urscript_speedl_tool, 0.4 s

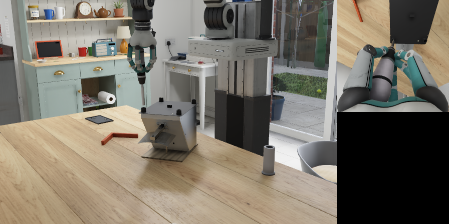R -101 212 1508, -4 100 9, 27 10 -96, 17, tips 0 -31 149, 15 -3 146, 6 6 140, -5 9 142, -17 4 145. Base. Camera 571, -1 24 97, 100 2 0

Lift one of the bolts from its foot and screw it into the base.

speedl(in_tool([-0.016, 0.024, -0.010, 0.00, 0.00, 0.00]), a=5)
rq_move(251)
set_thumb([0.000, 0.000, 0.000])
set_index([0.002, 0.000, 0.000])
set_middle([-0.004, 0.002, 0.000])
set_ring([0.000, -0.003, -0.003])
set_little([0.000, 0.000, 0.000])
set_base([0.000, 0.000, 0.000])
